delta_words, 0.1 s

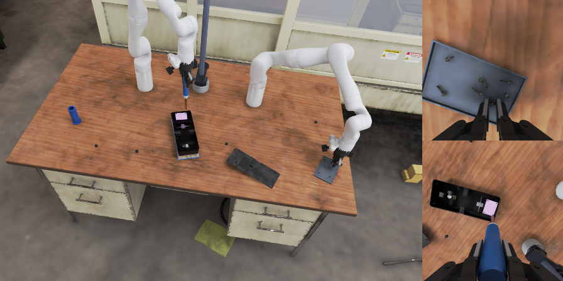R -64 1102 1224, 0 100 1, -45 -1 89, 30. L 706 1360 950, 0 100 0, 18 0 98, 10. Camera 2151, 4 79 62, 100 -5 0

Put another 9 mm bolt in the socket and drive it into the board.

R up 1 close 10 L down 2 tipaway 0 open 7
